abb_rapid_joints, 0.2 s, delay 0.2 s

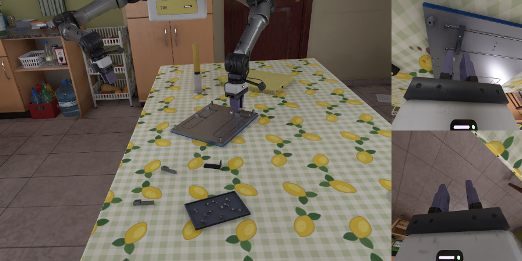R joints 56 54 -70 101 85 -81 87, 480 -278 140, -12 23 -96, 71 70 8, 36. L joints 83 28 -123 62 103 -54 89, 625 271 55, 0 0 -100, 84 -54 1, 18. Torso joints 372. Base. Camera 1802 193 571, -88 -7 -47, -5 100 -6
T_ROB_R: MoveAbsJ [56.4,54.5,-70.5,101.0,84.6,-81.2,86.8], vmax, fine, tool0;
T_ROB_R: g_MoveTo 36.3;
T_ROB_L: MoveAbsJ [82.6,28.0,-123.1,61.5,102.9,-54.5,88.8], vmax, fine, tool0;
T_ROB_L: g_MoveTo 17.5;
Set_torso [372.2];
Set_base [0.0,0.0,0.0];

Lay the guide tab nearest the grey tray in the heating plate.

T_ROB_R: MoveAbsJ [47.5,50.2,-64.2,77.9,113.1,-82.6,74.3], vmax, fine, tool0;
T_ROB_R: g_MoveTo 44.1;
T_ROB_L: MoveAbsJ [89.1,36.9,-123.1,81.8,94.8,-56.3,90.8], vmax, fine, tool0;
Set_torso [370.8];
Set_base [0.1,0.0,0.0];
